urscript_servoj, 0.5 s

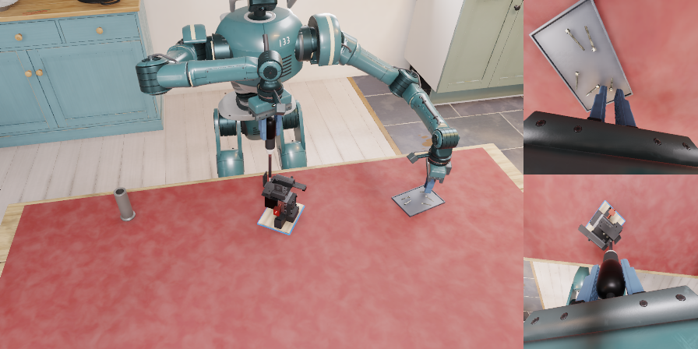R joints 107 22 -88 102 -73 95 -119, 400 -37 309, 0 0 -100, 34 -94 0, 34. L joints 24 60 -24 79 62 -88 -111, 434 500 28, 0 0 -100, -92 39 0, 14. Torso joints 382. Base. Camera 1342 -214 1029, -73 12 -68, 17 99 -1
servoj([1.8658, 0.3852, -1.5292, 1.7725, -1.2760, 1.6633, -2.0834]) # right
rq_move(176) # right
servoj([0.4219, 1.0411, -0.4140, 1.3766, 1.0869, -1.5416, -1.9415]) # left
rq_move(222) # left
set_torso([0.382])
set_base([0.000, 0.000, 0.0000])

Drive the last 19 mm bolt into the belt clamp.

servoj([1.8672, 0.3847, -1.5280, 1.7716, -1.2743, 1.6651, -2.0837]) # right
rq_move(255) # right
servoj([0.3888, 1.0486, -0.3707, 1.4460, 1.1053, -1.5815, -1.6954]) # left
rq_move(233) # left
